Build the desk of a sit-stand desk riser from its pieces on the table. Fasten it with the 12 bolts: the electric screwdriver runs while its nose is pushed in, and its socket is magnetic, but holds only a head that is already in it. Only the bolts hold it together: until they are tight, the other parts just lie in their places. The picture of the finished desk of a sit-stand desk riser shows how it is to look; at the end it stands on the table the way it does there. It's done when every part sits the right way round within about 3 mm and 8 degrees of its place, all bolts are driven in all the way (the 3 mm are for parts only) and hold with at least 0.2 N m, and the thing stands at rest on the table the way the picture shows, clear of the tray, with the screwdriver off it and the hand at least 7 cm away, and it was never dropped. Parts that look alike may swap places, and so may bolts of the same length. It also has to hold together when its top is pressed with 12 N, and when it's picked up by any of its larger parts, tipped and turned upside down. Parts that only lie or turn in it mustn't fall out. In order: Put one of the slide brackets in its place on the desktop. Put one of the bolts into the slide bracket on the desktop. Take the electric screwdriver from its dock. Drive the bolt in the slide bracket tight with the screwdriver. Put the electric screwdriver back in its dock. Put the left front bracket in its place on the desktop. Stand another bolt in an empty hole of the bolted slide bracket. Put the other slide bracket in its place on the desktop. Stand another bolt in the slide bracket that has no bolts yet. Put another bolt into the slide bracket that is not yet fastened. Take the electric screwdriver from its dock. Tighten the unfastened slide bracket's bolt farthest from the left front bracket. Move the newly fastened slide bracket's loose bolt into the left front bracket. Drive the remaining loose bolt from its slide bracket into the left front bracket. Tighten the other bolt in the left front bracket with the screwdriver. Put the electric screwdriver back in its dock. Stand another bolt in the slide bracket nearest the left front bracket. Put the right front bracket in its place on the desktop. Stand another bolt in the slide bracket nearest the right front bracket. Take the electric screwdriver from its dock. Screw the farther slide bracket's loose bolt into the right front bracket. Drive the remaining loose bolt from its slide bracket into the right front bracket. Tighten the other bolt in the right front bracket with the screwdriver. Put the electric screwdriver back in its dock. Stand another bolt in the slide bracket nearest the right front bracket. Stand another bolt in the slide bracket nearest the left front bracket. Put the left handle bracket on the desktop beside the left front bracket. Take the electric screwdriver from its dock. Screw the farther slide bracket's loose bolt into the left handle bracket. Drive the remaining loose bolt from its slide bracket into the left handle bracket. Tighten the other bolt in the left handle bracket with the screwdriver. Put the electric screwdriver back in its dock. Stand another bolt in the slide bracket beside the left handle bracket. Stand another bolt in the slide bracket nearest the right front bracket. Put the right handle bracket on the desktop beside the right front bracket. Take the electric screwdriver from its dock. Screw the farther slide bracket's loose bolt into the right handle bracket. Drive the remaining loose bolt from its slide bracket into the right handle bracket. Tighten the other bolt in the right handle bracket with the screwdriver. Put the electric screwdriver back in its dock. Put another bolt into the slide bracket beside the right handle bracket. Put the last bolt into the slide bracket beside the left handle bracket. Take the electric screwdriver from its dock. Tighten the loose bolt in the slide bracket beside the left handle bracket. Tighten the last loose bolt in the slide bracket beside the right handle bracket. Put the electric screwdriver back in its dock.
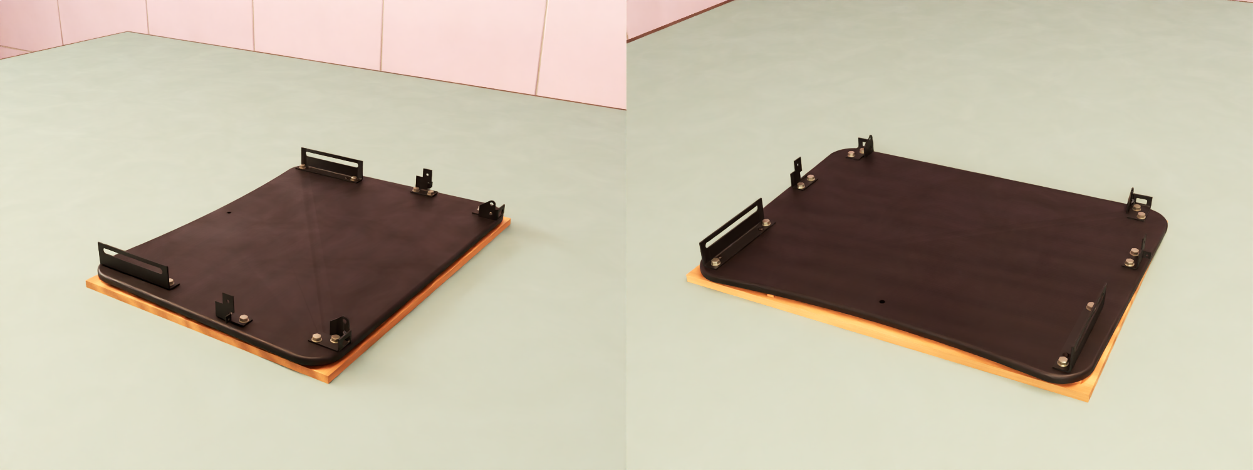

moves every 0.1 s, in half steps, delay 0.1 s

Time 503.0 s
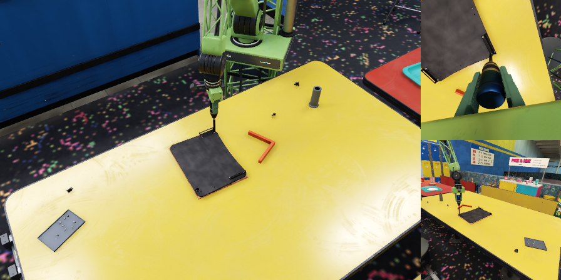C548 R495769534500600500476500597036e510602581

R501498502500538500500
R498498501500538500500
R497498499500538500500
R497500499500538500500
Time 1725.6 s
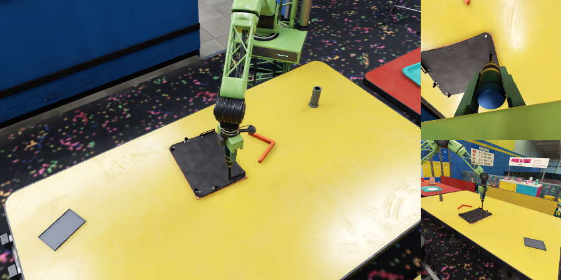C548 R509770467501600500545500411036e531637558

R502500499
hold
R501500502
hold
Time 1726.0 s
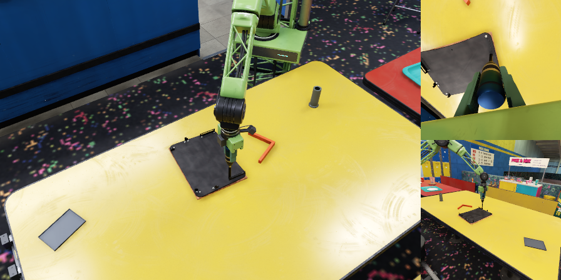C548 R509770467500600500545500411036e531637557

hold
hold
R499502498
hold
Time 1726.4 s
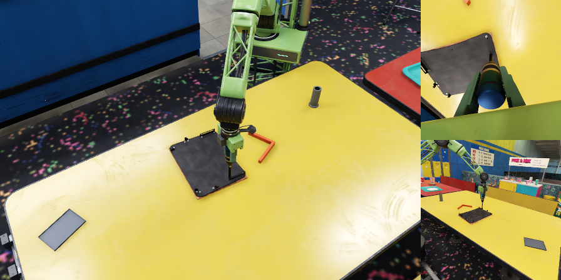C548 R509770467500600500545500411036e531637558

hold
R500502500500500500500
hold
hold
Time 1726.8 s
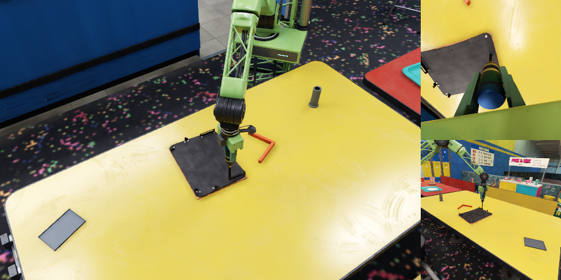C548 R509770467501600501545500411036e531638557

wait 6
R500498500
R500496500500502500500
R500496500500514500500
R500496500500530500500
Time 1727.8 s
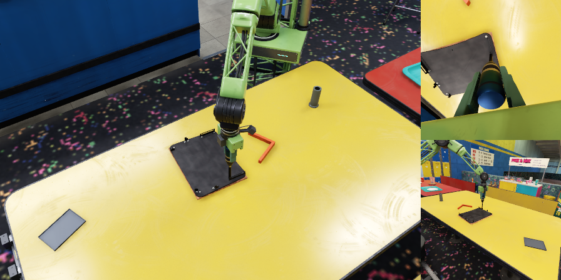C548 R509769467501600501544500410036e531637557

R500498500500536500500
R500498500500538500500
R502498499500538500500
R503498501500538500500
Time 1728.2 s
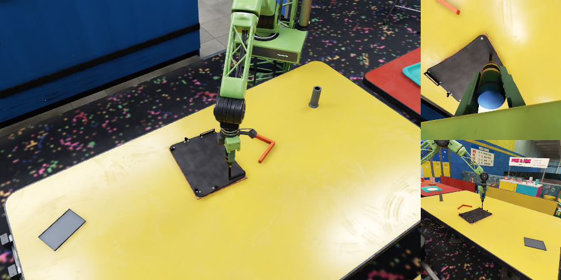C548 R509769467501600501518500402036e531637557

R501498502500538500500
R501496502500538500500
R498498501500538500500
R499498498500538500500
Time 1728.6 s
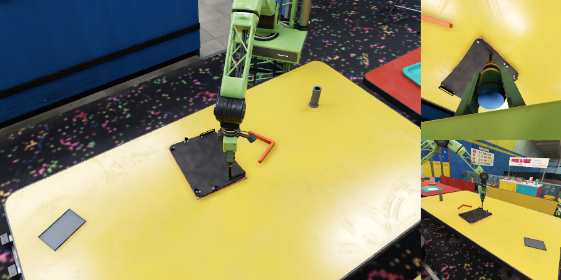C548 R509769467501600500489501401036e531637558

R498500496500536500500
R499500498500536500500
R500498500500538500500
R503498501498538501500
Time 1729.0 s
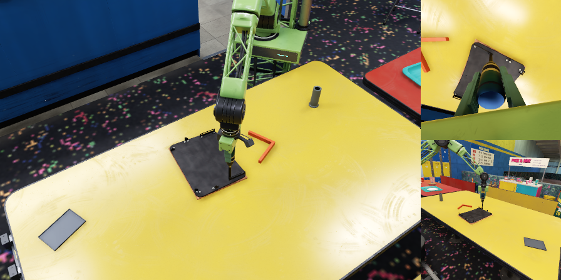C548 R509770467501600500462501408036e531638557

R503498501498538501500
R501498502500534500500
R498498501499508498500
R498498501499480498500
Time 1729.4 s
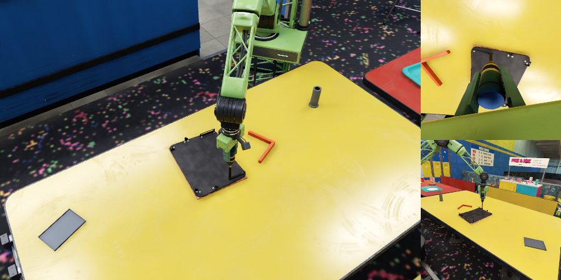C548 R510770468501600500440500420036e531637558

R498498501500466500500
R499500498500462500500
R502498499500462500500
R502498499500462500500
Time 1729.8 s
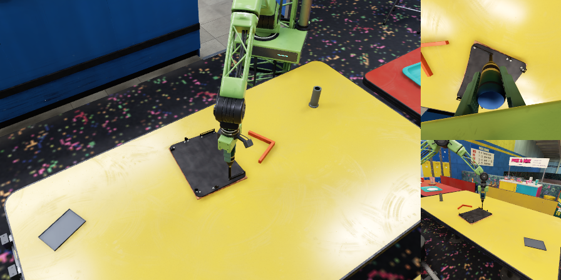C548 R509770467501600500462500408036e531637558

R503498501500462500500
R501498502500462500500
R501498502500462500500
R498498501500462500500
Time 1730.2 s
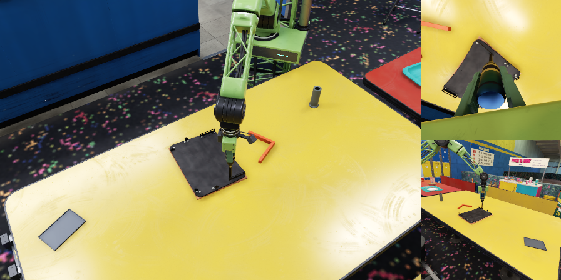C548 R509770467501600500490500401036e531637558

R497500499500462500500
R496498500500462500500
R497498499500462500500
R499498498501462502500
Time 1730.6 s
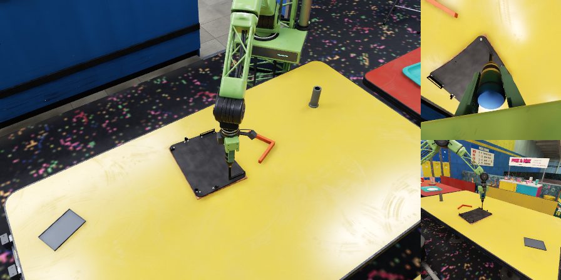C548 R509770467501600501519500402036e531637558

R502500499501462502500
R502500499498464501500
R500500500498478501500
R500500500500492500500
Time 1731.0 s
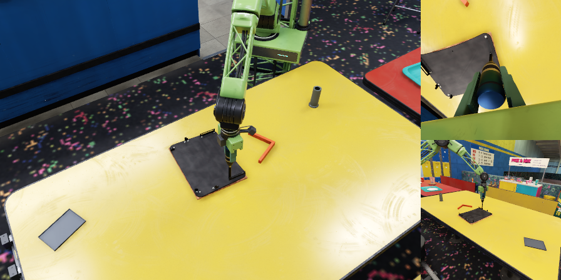C548 R509770467501600501544500410036e531638557

hold
R498502501
hold
hold
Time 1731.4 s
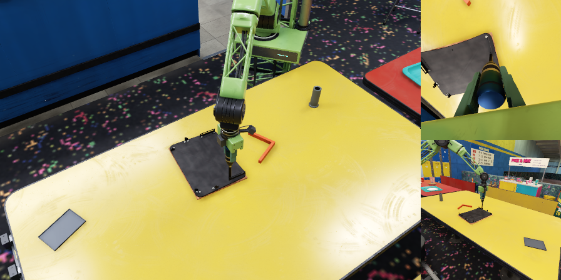C548 R509770467501600501546500411036e531638557

hold
hold
hold
hold
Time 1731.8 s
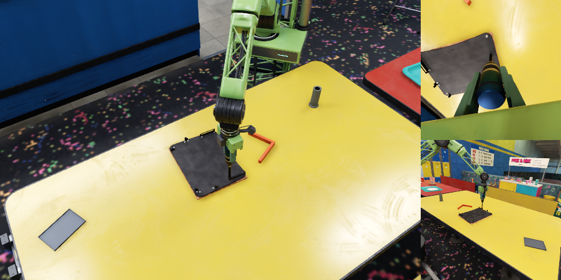C548 R509770467501600501545501411036e531638557

hold
hold
hold
R500504500
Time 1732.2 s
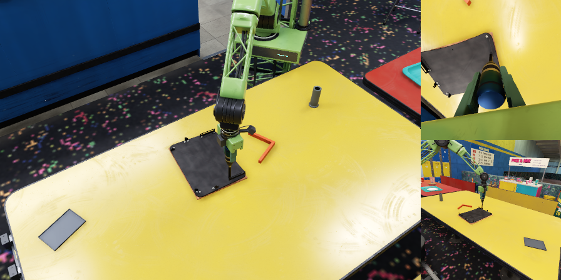C548 R509770467501600501545501411036e531638557

R500508500
R500508500
R501508497
R502508499
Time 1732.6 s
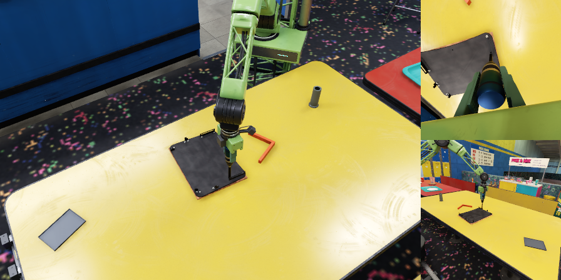C548 R509770467500600501545501411036e531638557

hold
hold
hold
R499508498
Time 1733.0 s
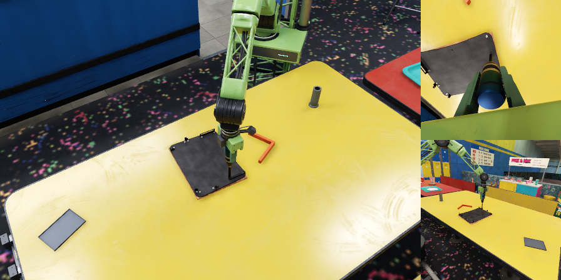C548 R509771467500600500545500411036e531638557

hold
hold
R501506502
hold
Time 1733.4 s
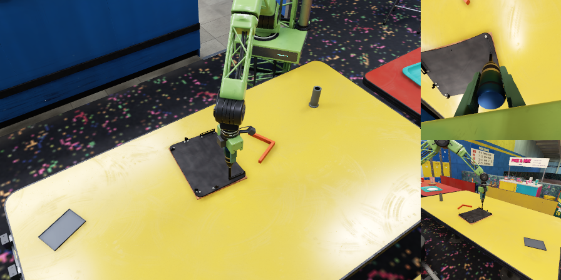C548 R509771467501600500545500411036e531638557

hold
hold
R500508500
hold
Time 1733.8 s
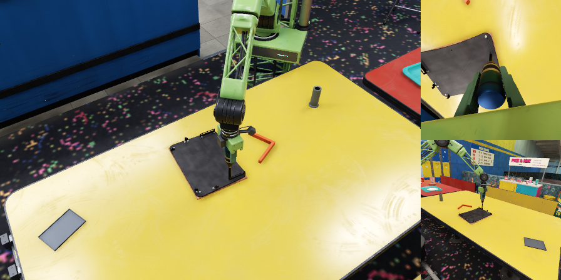C548 R509771467501600500545500411036e531638557

hold
hold
hold
hold
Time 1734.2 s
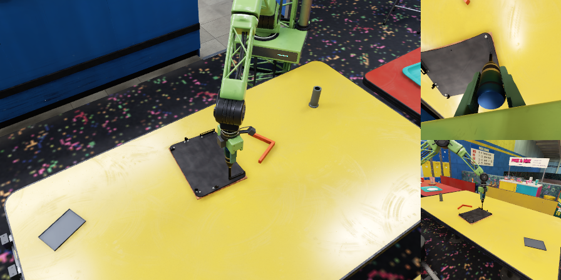C548 R509771467501600500545500411036e531638557

R502506499
hold
hold
R500506500
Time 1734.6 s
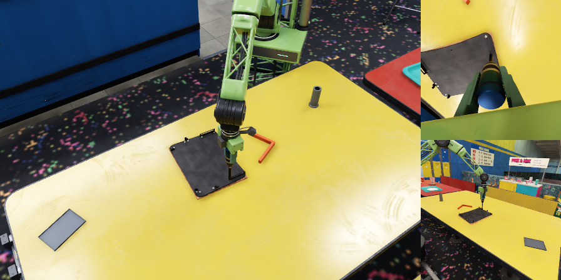C548 R509771467500600501545501411036e531638557

hold
hold
R500506500
hold
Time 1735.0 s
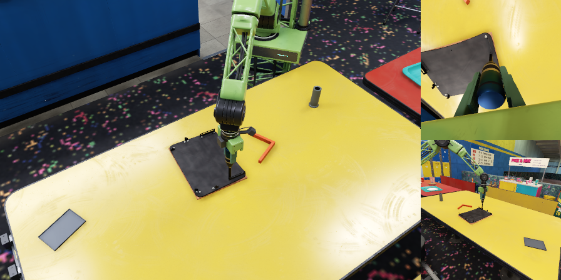C548 R509771467500600501545501411036e531639557

hold
hold
hold
R500506500
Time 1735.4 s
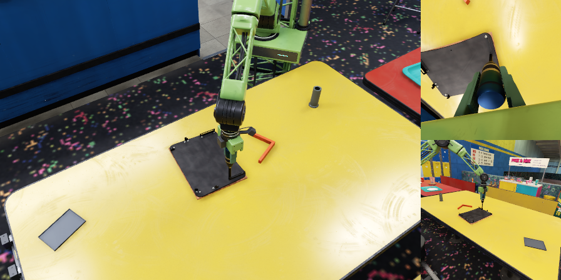C548 R509771467500600501545501411036e531639557

hold
hold
hold
hold
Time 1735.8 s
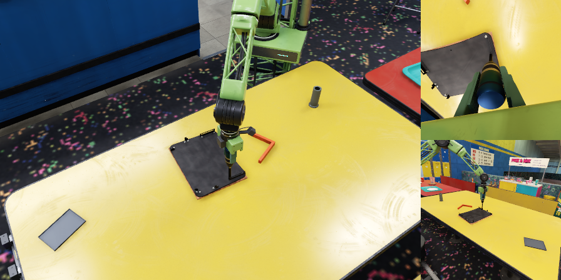C548 R509772467501600501545500411036e531639557

hold
R500502500
R500500500
R500498500
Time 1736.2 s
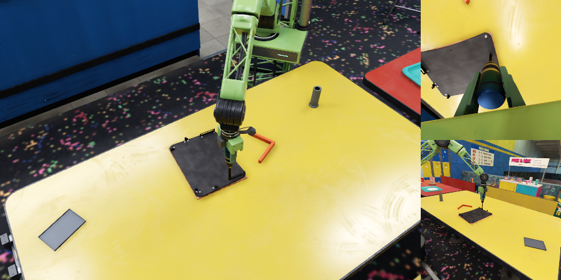C548 R509771467501600501545500411036e531638557

hold
R500500500
hold
hold
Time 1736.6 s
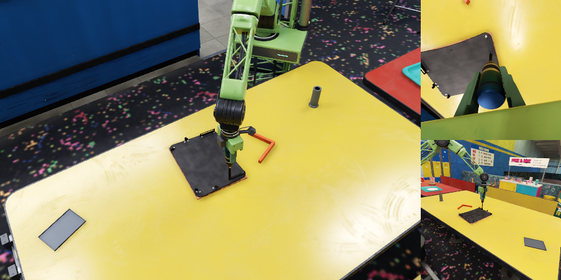C548 R509771467501600501545500411036e531638557

hold
hold
hold
hold
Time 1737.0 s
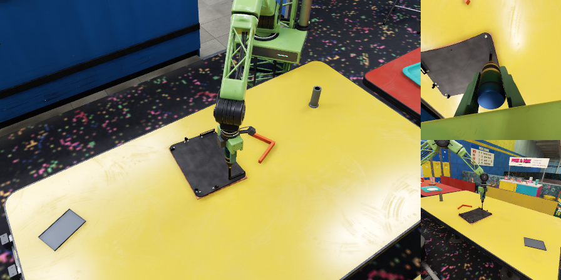C548 R509771467501600501545500411036e531638557

hold
hold
hold
hold
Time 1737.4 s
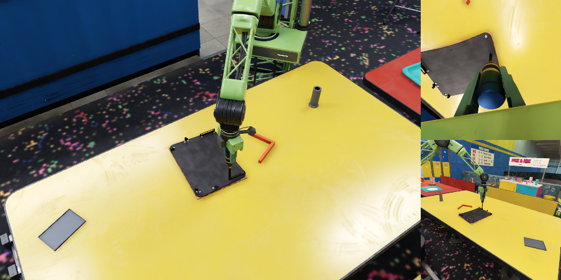C548 R509771467500600501545501411036e531638557

hold
hold
hold
hold
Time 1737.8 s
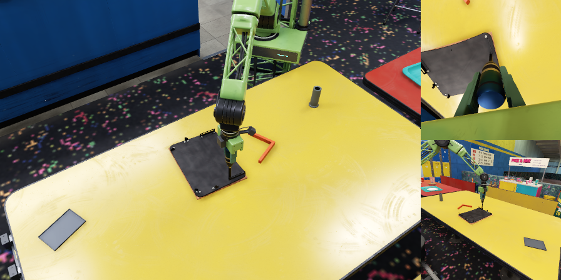C548 R509771467500600501545501411036e531638557

hold
hold
hold
hold
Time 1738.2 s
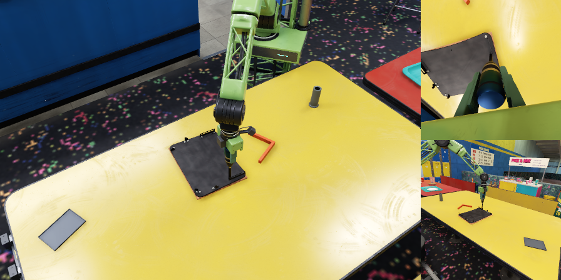C548 R509771467501600501545501411036e531638557

hold
hold
hold
hold
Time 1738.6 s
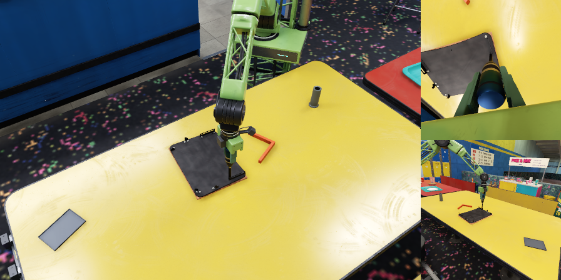C548 R509771467501600501545501411036e531638557

hold
hold
hold
hold
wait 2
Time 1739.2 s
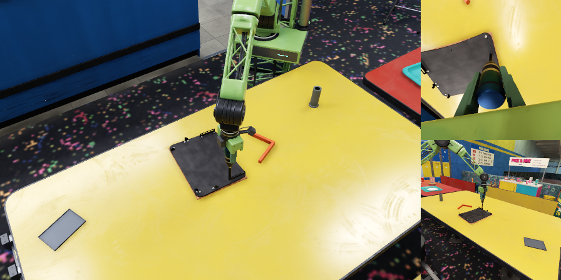C548 R509771467501600501545500411036e531638557

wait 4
R498502501
R498504501
R497504499
R495504498502500499500
R492504497501500497500
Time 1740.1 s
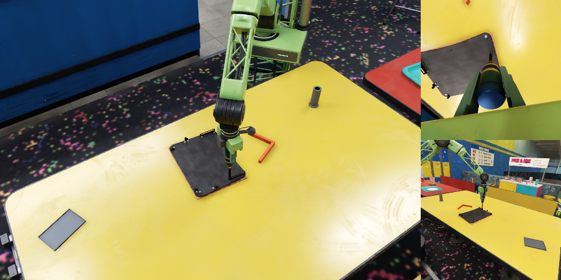C548 R509771467501600501545500411036e531638557

R492504497501500497500
R491504495502502499500
R489504496502500499500
R489504496501500497500
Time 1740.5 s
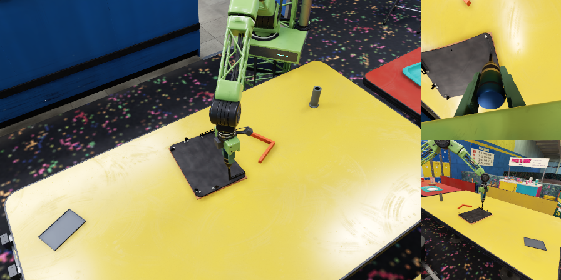C548 R508771466505600503545500411036e528640556

R488504494501500497500
R486504493502500499500
R486504493501500497500
R486504493502500495500
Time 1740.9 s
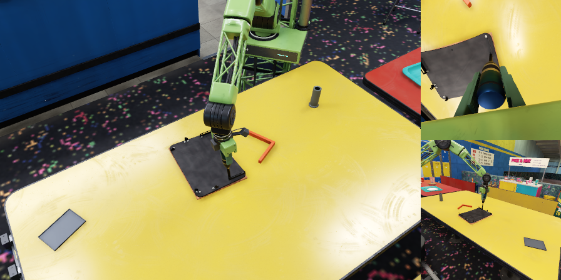C548 R506771465510599505545500411036e525643555

R486504493502500495500
R486504493503500496500
R486504493503500496500
R486504493504500494500
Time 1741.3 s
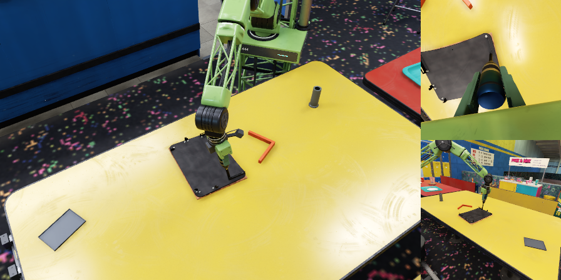C548 R504772464517598508545500411036e521647553

R487504495504500494500
R487504495504500494500
R488504494504500494500
R488504494504500494500
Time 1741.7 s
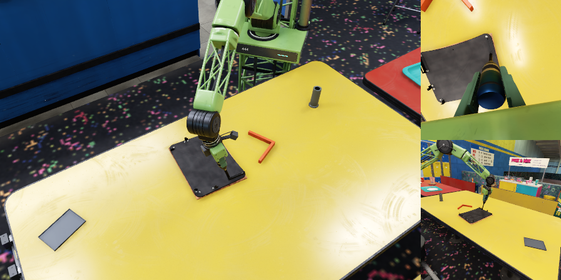C548 R501772463524596511545499411036e517652551

R491504495504500494500
R491504495504500494500
R492504497503500496500
R494504496503500496500
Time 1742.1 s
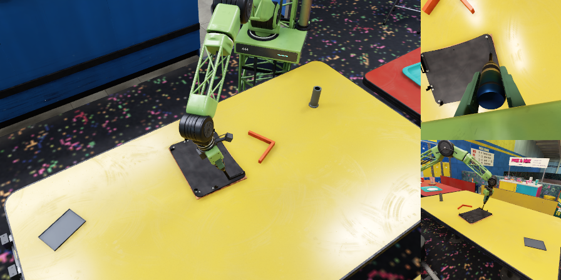C548 R499773462530594515545500411036e514657549

R495504498503500496500
R496504495503498496500
R496502497503498496500
R499502498501500497500
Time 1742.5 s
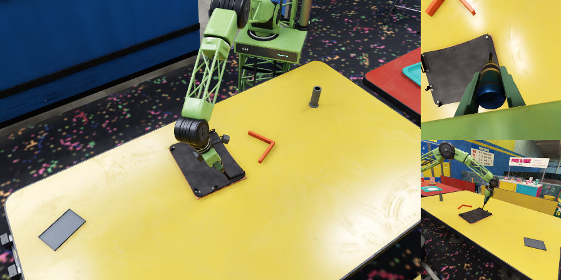C548 R498773462534592517545500411036e512660547

hold
R503502501500500500500
hold
R500502500501500497500
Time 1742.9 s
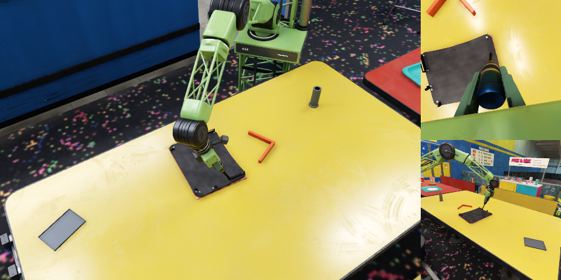C548 R498773461535592518545500411036e511661547

R500498500
R500496500
R501492502
R499490503
